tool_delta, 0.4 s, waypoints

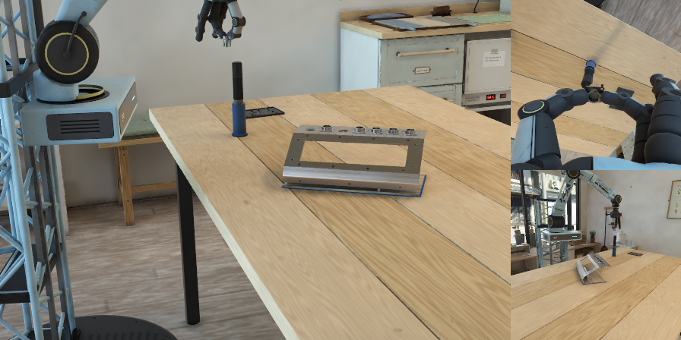R -92 293 2158, 0 100 0, -58 0 82, 18, tips 0 -24 158, 30 100 174, 0 18 160, -30 106 172. Camera 579, -1 31 95, 100 3 0

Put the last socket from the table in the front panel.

R498354501501501541486t500503498i500500500m500496498r500500500
